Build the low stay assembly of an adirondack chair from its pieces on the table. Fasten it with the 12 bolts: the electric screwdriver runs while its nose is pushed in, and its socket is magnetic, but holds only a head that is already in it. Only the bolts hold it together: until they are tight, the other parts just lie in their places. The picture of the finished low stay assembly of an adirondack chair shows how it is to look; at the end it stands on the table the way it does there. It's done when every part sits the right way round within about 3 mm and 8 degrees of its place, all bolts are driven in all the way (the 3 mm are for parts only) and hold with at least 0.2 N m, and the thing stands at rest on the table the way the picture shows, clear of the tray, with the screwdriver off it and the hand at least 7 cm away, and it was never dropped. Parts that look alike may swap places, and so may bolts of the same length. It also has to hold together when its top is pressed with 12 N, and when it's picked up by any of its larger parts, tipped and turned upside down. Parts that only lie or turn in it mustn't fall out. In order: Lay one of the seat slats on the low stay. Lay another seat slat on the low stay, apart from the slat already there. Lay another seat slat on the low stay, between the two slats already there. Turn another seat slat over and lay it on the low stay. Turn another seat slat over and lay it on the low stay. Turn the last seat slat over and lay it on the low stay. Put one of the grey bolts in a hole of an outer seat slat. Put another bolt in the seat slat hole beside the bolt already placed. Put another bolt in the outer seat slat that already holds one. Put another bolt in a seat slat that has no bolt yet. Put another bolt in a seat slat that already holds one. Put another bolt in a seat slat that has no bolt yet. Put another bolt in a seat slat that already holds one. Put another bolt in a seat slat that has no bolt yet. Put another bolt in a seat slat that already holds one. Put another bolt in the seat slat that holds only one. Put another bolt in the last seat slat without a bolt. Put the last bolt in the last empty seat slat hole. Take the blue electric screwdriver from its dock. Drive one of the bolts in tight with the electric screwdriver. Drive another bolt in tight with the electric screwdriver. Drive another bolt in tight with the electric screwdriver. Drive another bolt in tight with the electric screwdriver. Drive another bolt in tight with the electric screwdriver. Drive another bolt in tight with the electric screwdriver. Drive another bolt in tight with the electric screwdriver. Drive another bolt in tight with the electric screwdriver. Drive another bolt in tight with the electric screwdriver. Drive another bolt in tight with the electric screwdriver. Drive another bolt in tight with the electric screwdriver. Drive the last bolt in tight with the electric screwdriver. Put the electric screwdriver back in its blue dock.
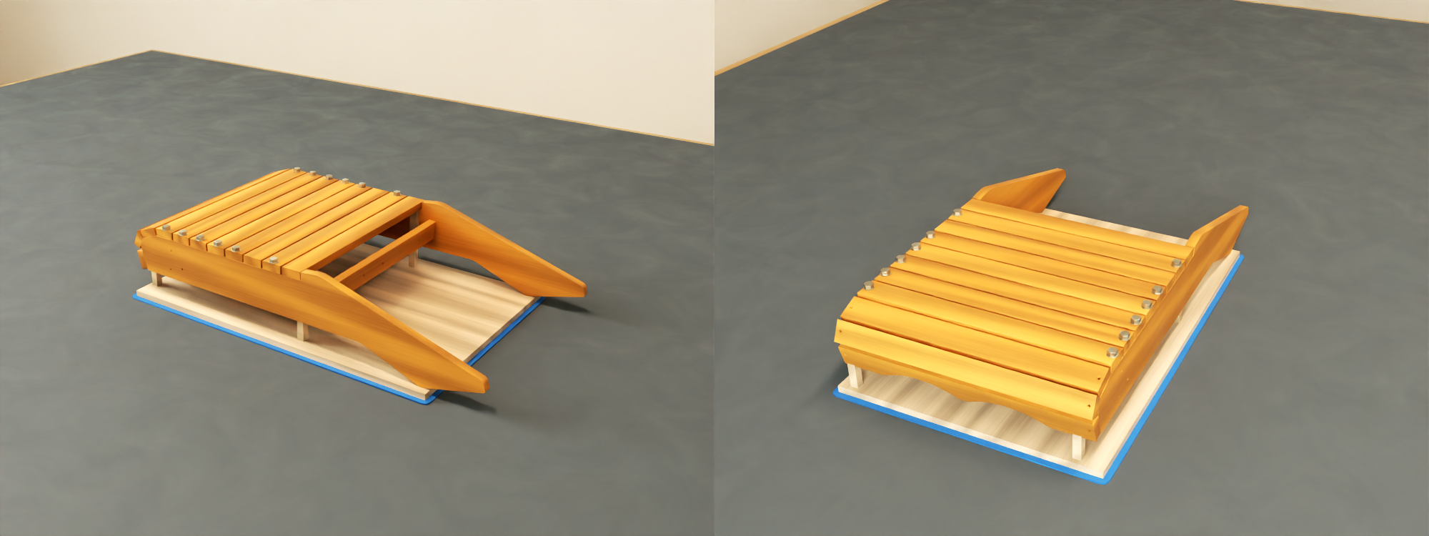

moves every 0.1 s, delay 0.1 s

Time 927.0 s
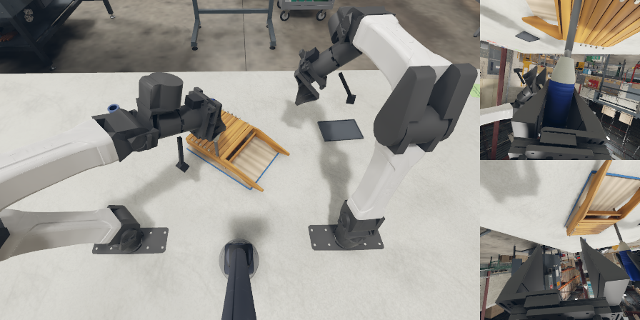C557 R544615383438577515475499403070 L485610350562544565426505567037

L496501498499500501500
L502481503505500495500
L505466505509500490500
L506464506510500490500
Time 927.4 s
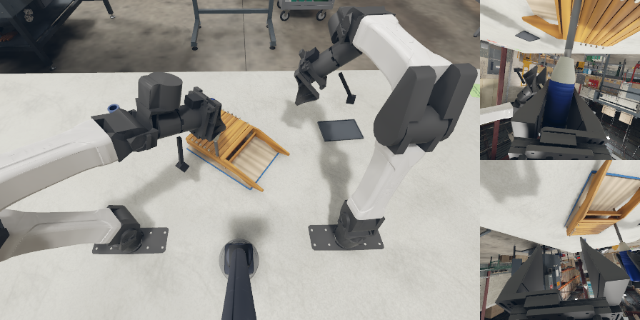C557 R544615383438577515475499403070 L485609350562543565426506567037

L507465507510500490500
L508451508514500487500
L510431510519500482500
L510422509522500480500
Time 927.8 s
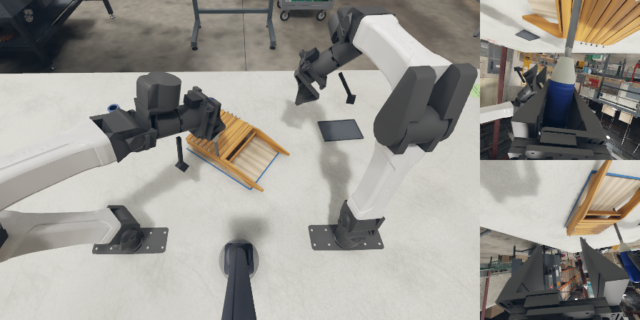C557 R544615383438577515475499403070 L485608350563542566426507567037

L508419508523500479500
L506426505520500482500
L503440502516500486500
L502458501511500491500
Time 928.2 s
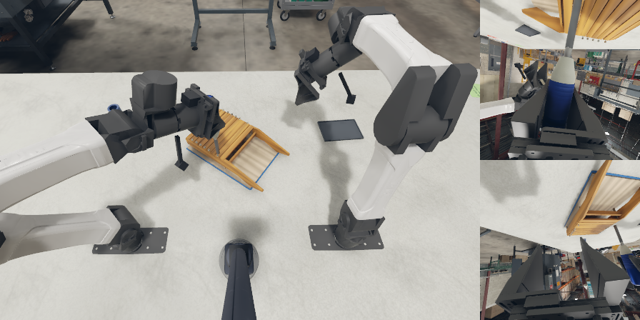C557 R544615383438577515475499403070 L485603350565534568426507567037

L503469503508500494500
L504472504
hold
L505469505
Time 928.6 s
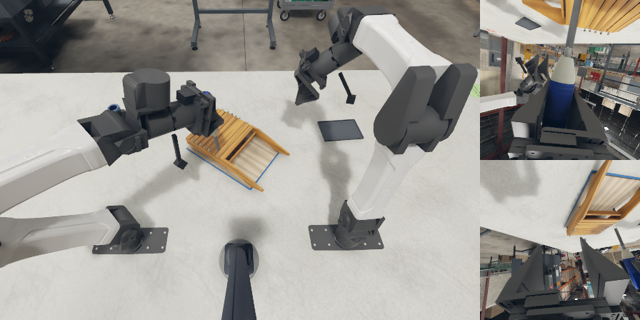C557 R544615383438577515475499403070 L485602349565534568426507567037

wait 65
L505467507
L506457520510498492500
L507445538510495491500
L509432564513491490500
L510421589517487487500
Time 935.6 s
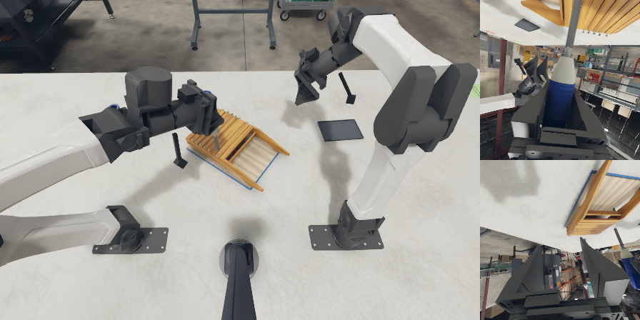C557 R544615383438577515475499403070 L485601354562537569424507565037

L510425599518486487500
L509437600517487487500
L507449595515488489500
L504457590515489491500
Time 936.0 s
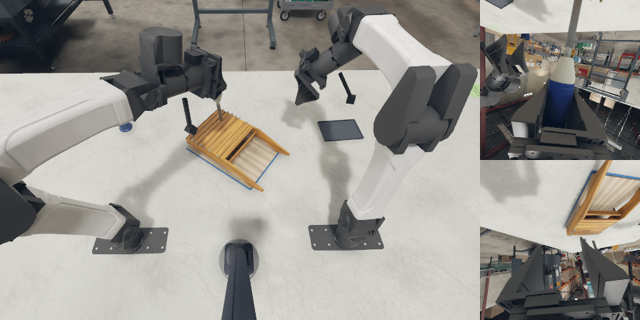C557 R544615383438577515475499403070 L486594379552533579416507553037

L503461581514491492500
L502464571515492492500
L502476553513495493500
L503492535510498494500
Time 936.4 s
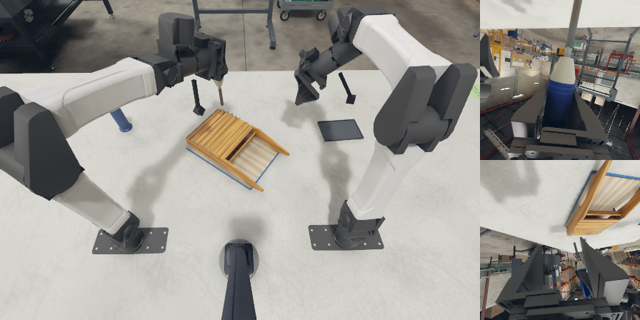C557 R544615383438577515475499403070 L485598397545534582412506546037

L505495520509500495500
L508490513
L508477509511501494500
L508464508512501493500
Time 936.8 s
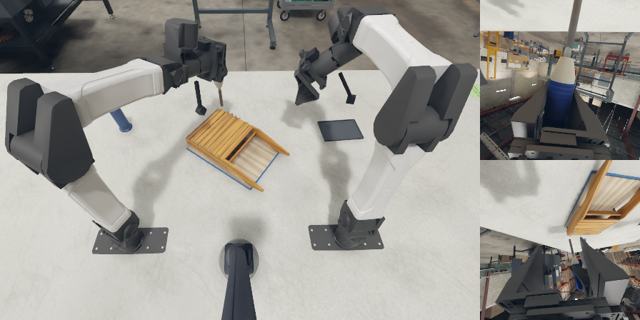C557 R544615383438577515475499403070 L485604400544536582411506545037

L508457509513501493500
L507456509
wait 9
L507458509
L509468508510503494500
L511479507507504495500
L512480507506505495500
L513478507507505494500
L510469508509503494500
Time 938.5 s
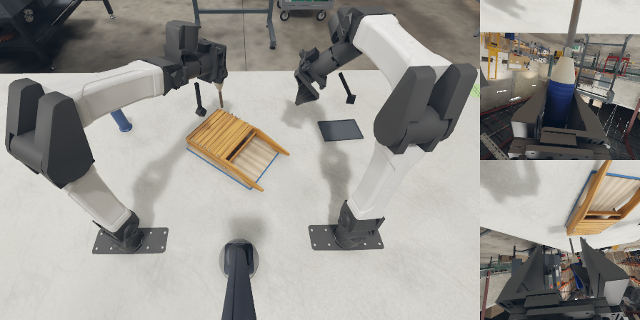C557 R544615383438577515475499403070 L486605399546537581412507547037

L507459508512501493500
L505454509514500493500
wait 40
L505460510512500494500
L506469513511500494500
L507472514510500495500
L507473513
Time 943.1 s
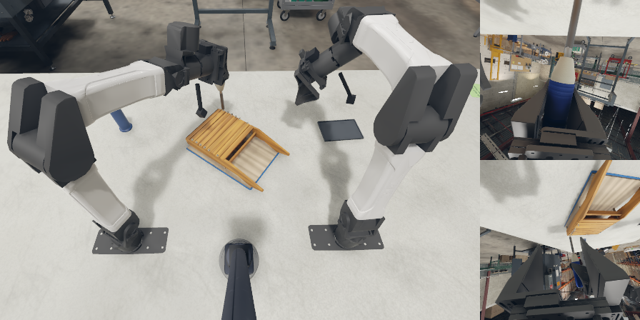C557 R544615383438577515475499403070 L486606399547538580412507548037

hold
L507472513
L506466512511500494500
L506461510512500494500
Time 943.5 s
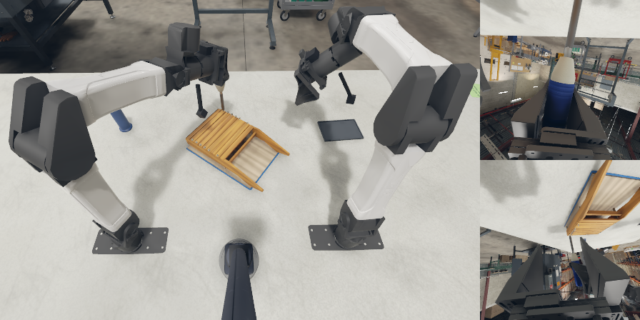C557 R544615383438577515475499403070 L486607399546539580412507548037

L504470508509500495500
L503488506504500498500
L501507502499500501500
L498526496493500504500
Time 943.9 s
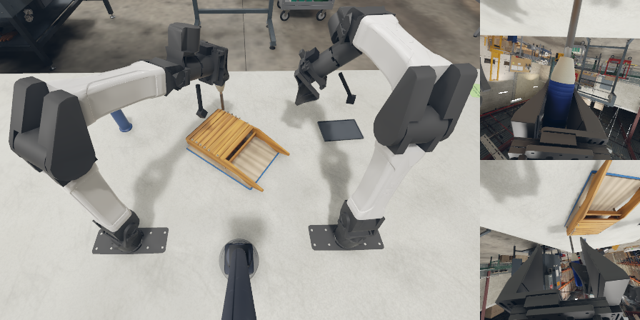C557 R544615383438577515475499403070 L486607399546539580412507548037

L496542490488500507500
L493556484483500509500
L490565481480500511500
L488569480479500512500
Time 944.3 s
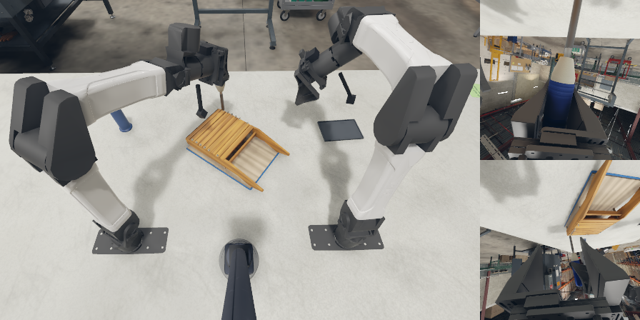C557 R544615383438577515475499403070 L486608399546540579412507548037

L487570479478500513500
L487569479
hold
hold
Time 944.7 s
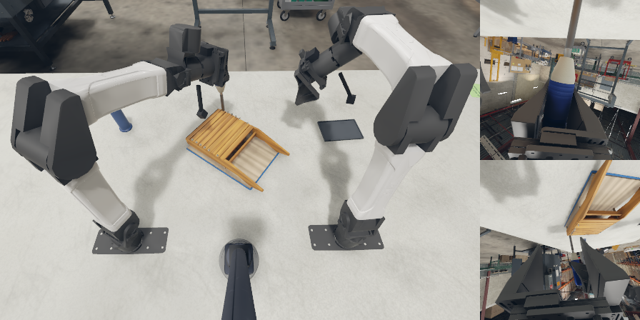C557 R544615383438577515475499403070 L486609399546541579412507548037

hold
L486566478
L486566479479501513500
hold
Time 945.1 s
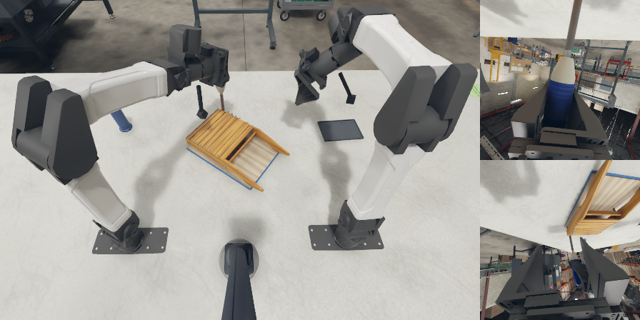C557 R544615383438577515475499403070 L486609399546541579412507548037

hold
hold
hold
hold
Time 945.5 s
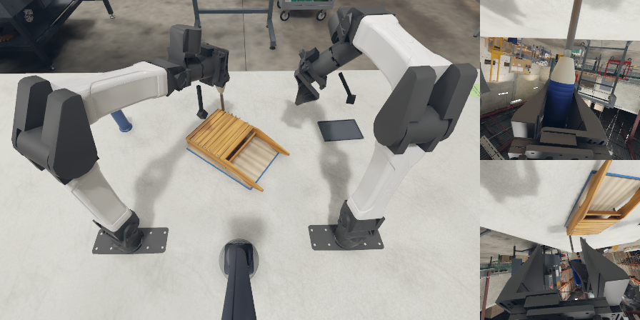C557 R544615383438577515475499403070 L486609399546541579412507548037

hold
hold
hold
hold
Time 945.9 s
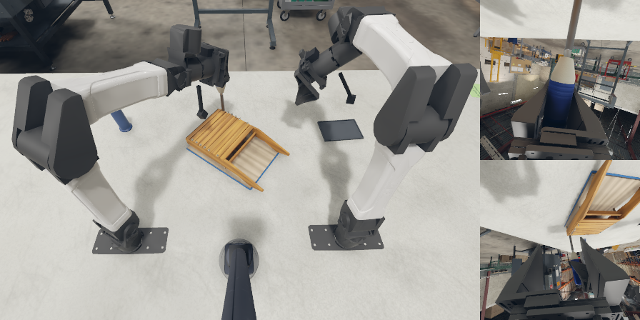C557 R544615383438577515475499403070 L486609399546541579413507548037

hold
L486569477478500513500
L486571476477500514500
hold
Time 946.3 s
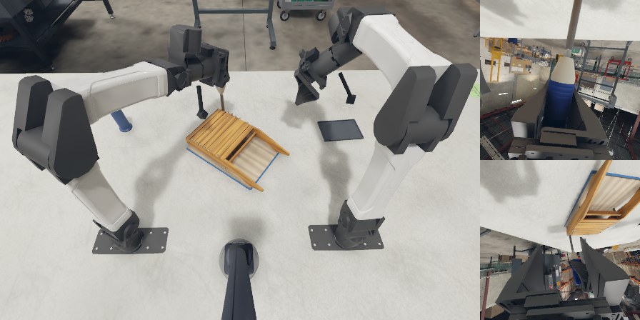C557 R544615383438577515475499403070 L486609399546541579413506548037

L485571475
hold
hold
hold
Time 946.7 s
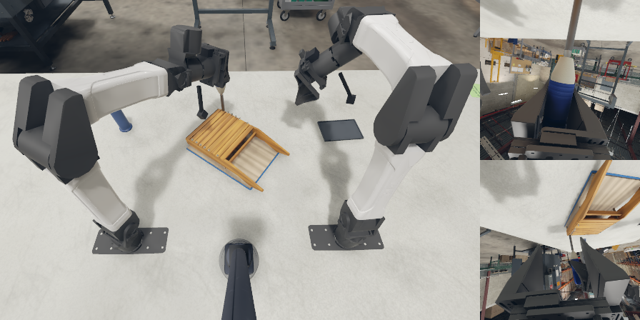C557 R544615383438577515475499403070 L486610399546541578413506548037

L485570476
hold
hold
hold
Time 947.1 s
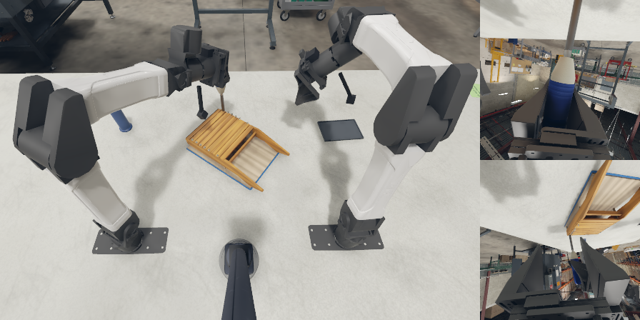C557 R544615383438577515475499403070 L487610399546541578413506548037

hold
hold
hold
L485571476477500514500
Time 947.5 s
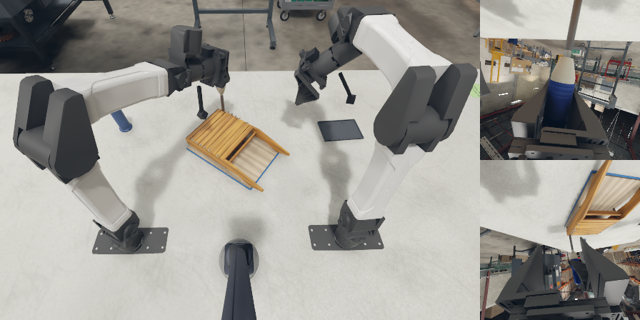C557 R544615383438577515475499403070 L487610399546541578413506548037

L485573476
hold
hold
hold
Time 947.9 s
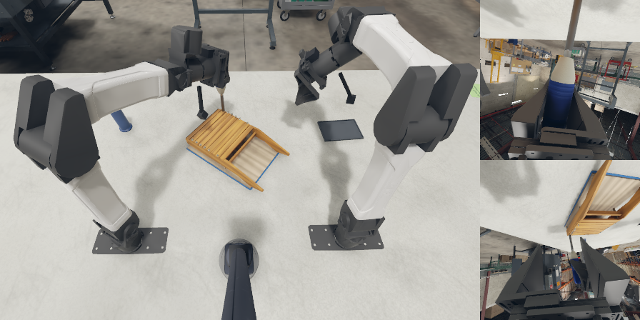C557 R544615383438577515475499403070 L487610399546542578413506548037

L484572475
L484572475477500514500
hold
hold
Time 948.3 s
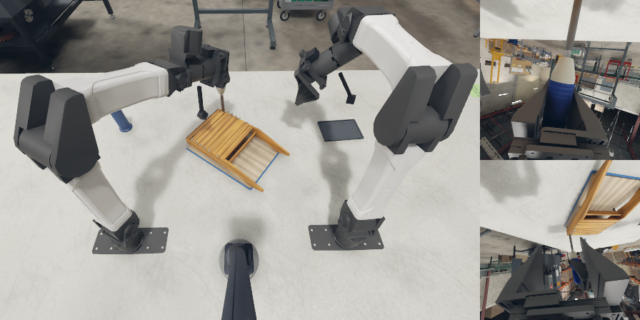C557 R544615383438577515475499403070 L487610399546542578413506548037

hold
hold
L484573475
hold
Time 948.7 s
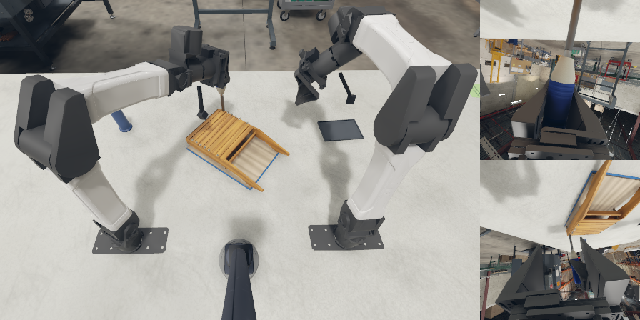C557 R544615383438577515475499403070 L487610399546542578413506548037

hold
hold
hold
hold
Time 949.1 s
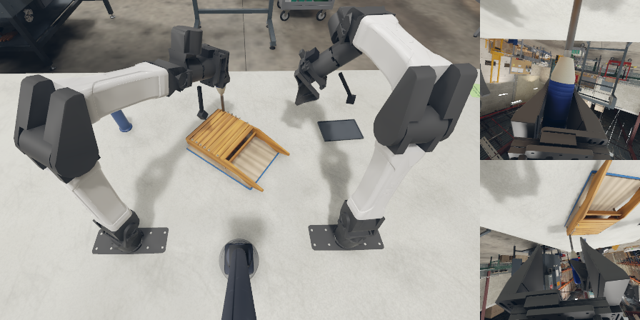C557 R544615383438577515475499403070 L487610399546542578413506548037

L487561479480500512500
L493526492492500505500
L498492502502500499500
L501466505509500495500
L502450505514500492500
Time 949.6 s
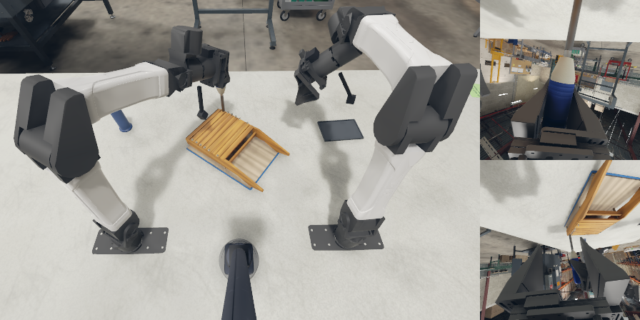C557 R544615383438577515475499403070 L486610400546541579413507548037

L503451505514500492500
L504444506516500492500
L505421507522500488500
L505401507528500485500
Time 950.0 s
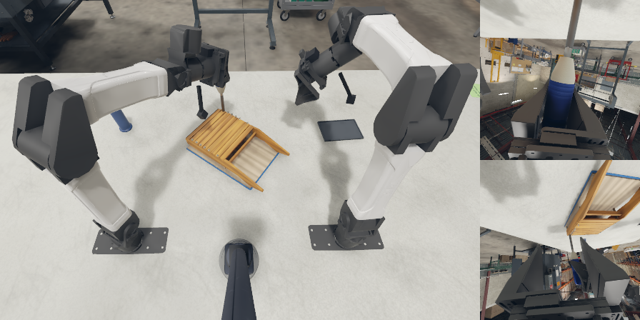C557 R544615383438577515475499403070 L486608399547540579413507548037

L505395506529500485500
L504396504
L502408502525500487500
L501428502519500490500
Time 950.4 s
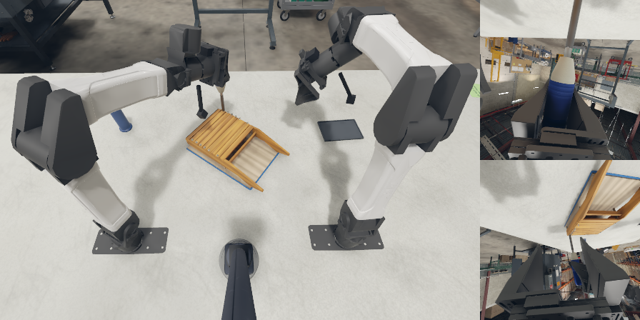C557 R544615383438577515475499403070 L487606399547538580413507548037

L502453504513500494500
L503473506508500497500
L504476507
L504476507
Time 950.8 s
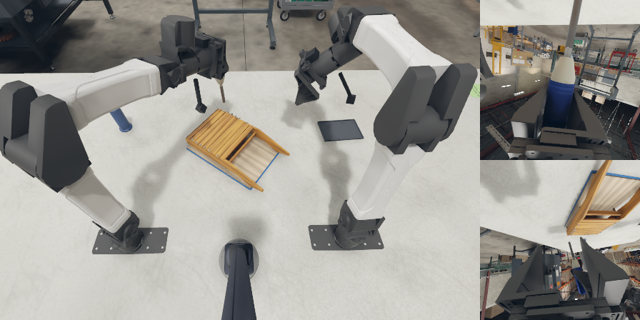C557 R544615383438577515475499403070 L486599399548532582413507549037

hold
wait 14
L510480506507500497500
L517490502505500499500
L521494500504500499500
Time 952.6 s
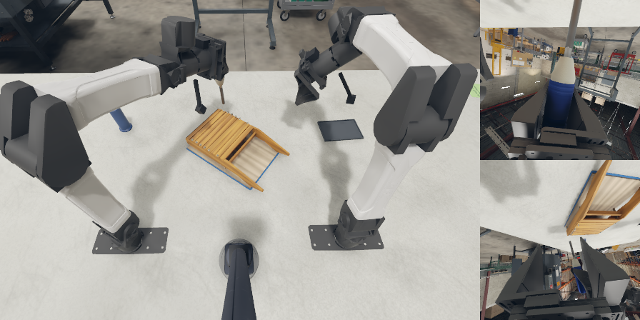C557 R544615383438577515475499403070 L486600398548533581413507549037

L523492499503501498500
L519487501
L513480505507500496500
L507469509510499495500
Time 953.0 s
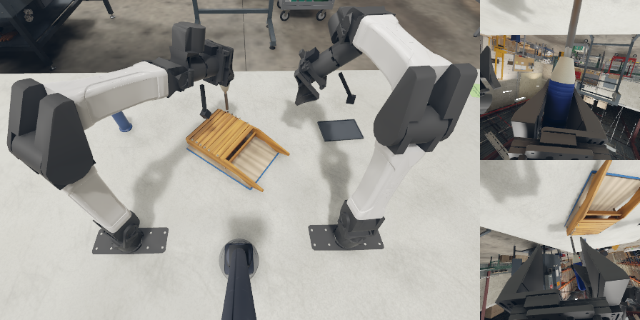C557 R544615383438577515475499403070 L491605395549538578414506551037

L505458510513499493500
L505455510
L505455510513500492500
hold
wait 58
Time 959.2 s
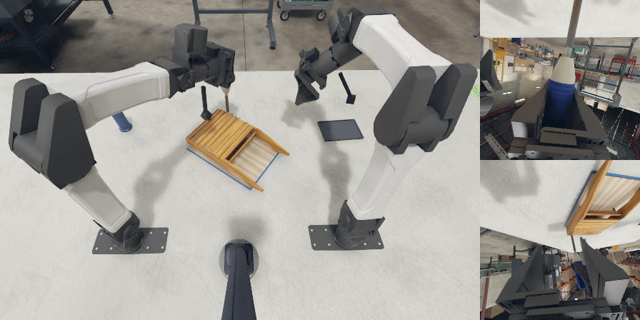C557 R544615383438577515475499403070 L491605396549538579414506550037

hold
hold
hold
hold
hold
hold
hold
hold
hold
hold
hold
hold
hold
hold
hold
hold
hold
hold
hold
hold
L506455510514500492500
L507452511515500491500
L508451511516500491500
L507454510514500492500
L507456509513500492500
L506458509
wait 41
L506461510512500493500
L508468512511500494500
L508473513510500494500
L508474513
hold
L508474513509500494500
L508473513
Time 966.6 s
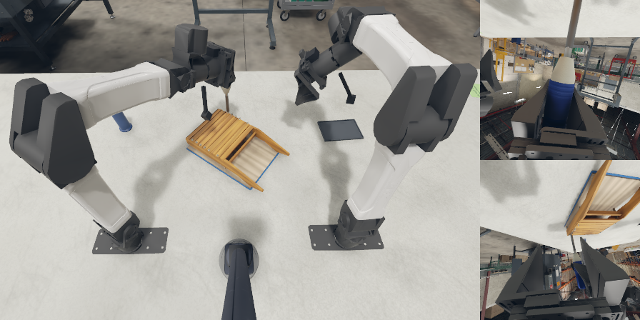C557 R544615383438577515475499403070 L491606396549539578414506550037

L508472513510500494500
L506477512509500496500
L503489510506499499500
L498503508502499503500
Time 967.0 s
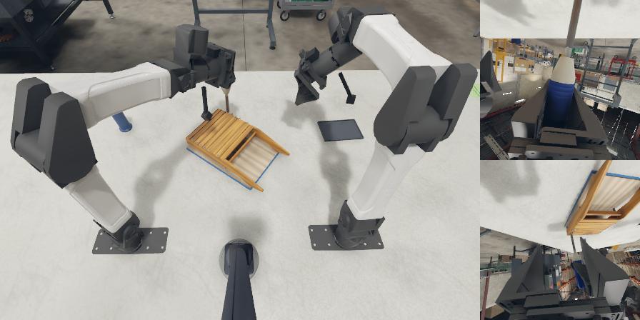C557 R544615383438577515475499403070 L491606396548539578414506550037

L492520504498498507500
L487536500493498511500
L483550495489498515500
L481560491485498517500
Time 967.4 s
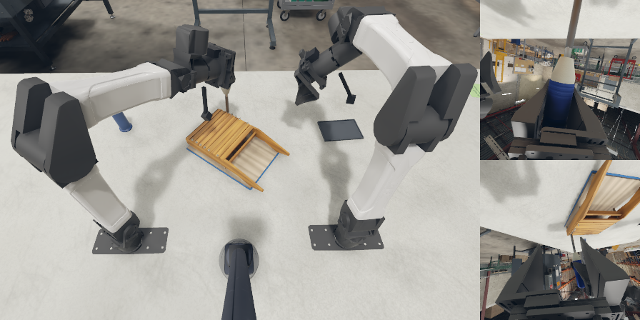C557 R544615383438577515475499403070 L491607396548540578414505550037

L480566487483499517500
L480567485482499517500
L481566484482500517500
L483564483
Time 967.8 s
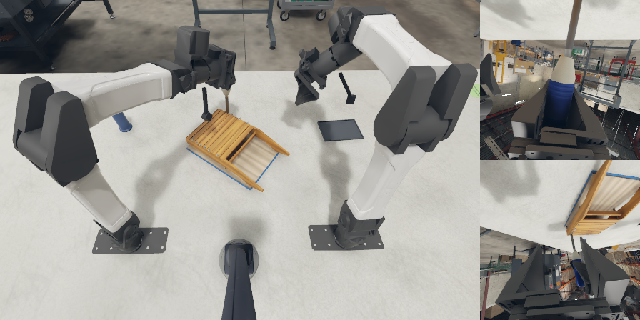C557 R544615383438577515475499403070 L491609396547541578414504550037

L484565482481500515500
L486565481480500514500
L487565480
L488565479480501514500
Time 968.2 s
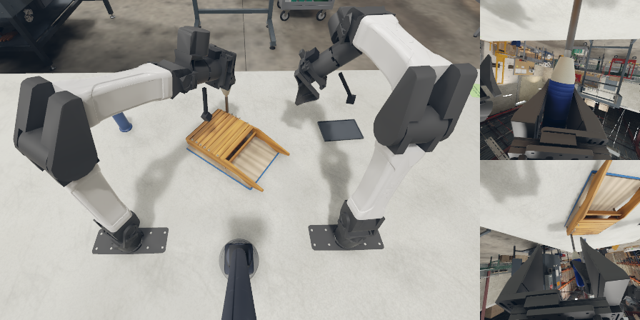C557 R544615383438577515475499403070 L491609396547541578414503551037

L488565478480501513500
hold
L486565479
hold
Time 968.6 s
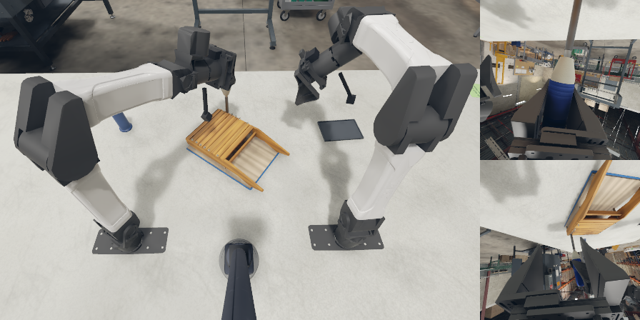C557 R544615383438577515475499403070 L491609396548541578414504551037

L486566478
hold
hold
hold
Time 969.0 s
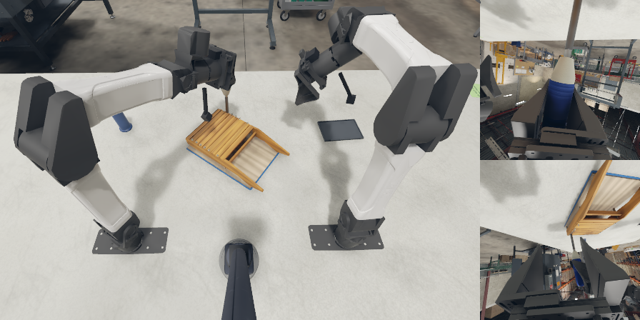C557 R544615383438577515475499403070 L491609396548541578414504551037

hold
hold
L485568477479501514500
L485571476478501515500
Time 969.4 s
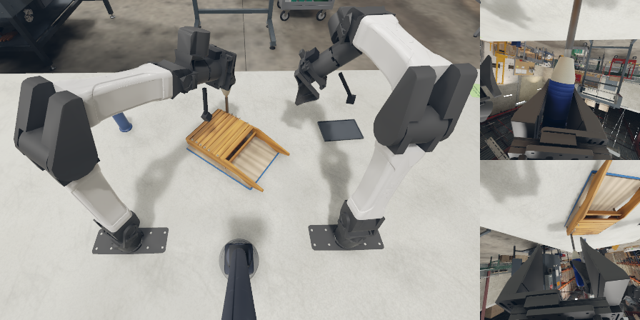C557 R544615383438577515475499403070 L491609396548541577414504551037

L484572475
hold
hold
hold
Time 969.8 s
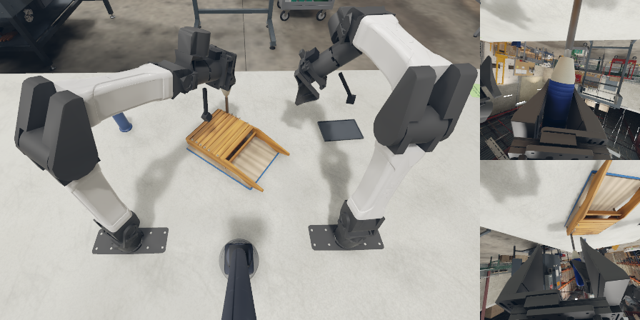C557 R544615383438577515475499403070 L491609396548542577414503551037

hold
hold
hold
hold
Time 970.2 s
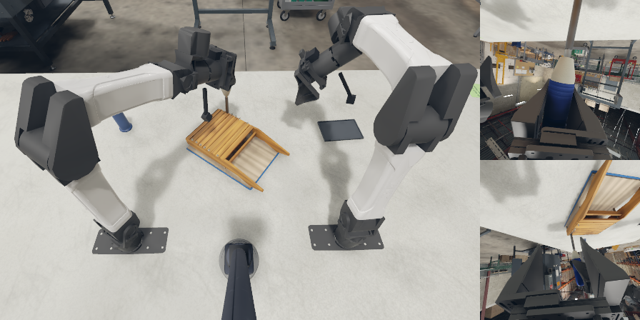C557 R544615383438577515475499403070 L491610396548542577414503551037

L484570475
hold
L484570475478500514500
hold
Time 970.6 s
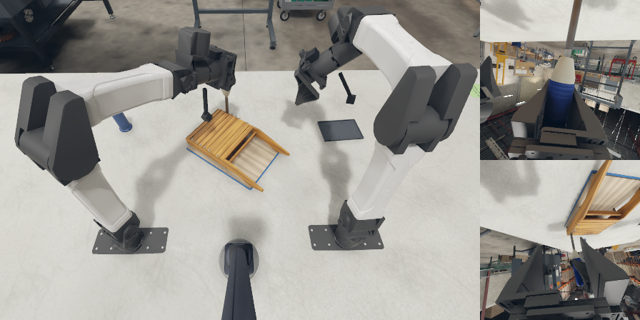C557 R544615383438577515475499403070 L491610396548542577414503551037

L484571475477500514500
L484572475477500515500
L484573475
hold
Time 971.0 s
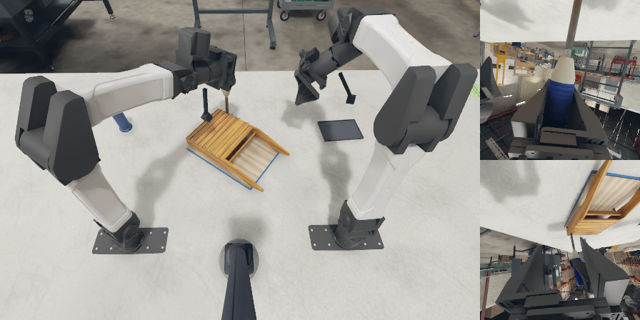C557 R544615383438577515475499403070 L491610396548542577414503551037

hold
L483572476
hold
hold
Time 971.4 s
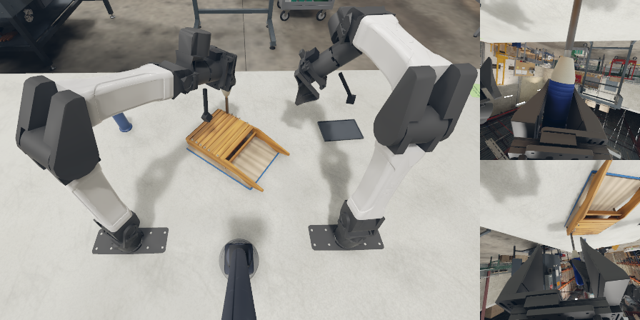C557 R544615383438577515475499403070 L491610396548542577414503551037

hold
hold
hold
L484572475
